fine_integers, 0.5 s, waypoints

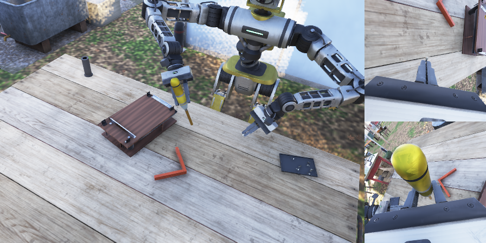R 563 -127 271, 60 55 -58, 43 -83 -35, 33. L 434 120 107, 29 -51 -81, -37 -84 40, 2. Base. Camera 1273 182 921, -66 -28 -70, -44 90 6
56289,-12660,27150,-23819,-3592,-10316,3343,43443,12010,10730,25712,-3960,5281,173,0,0,0

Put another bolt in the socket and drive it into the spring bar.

50738,-4521,27635,-22228,-3959,-8909,2366,45104,5289,12670,22746,-11475,9170,0,0,1,1
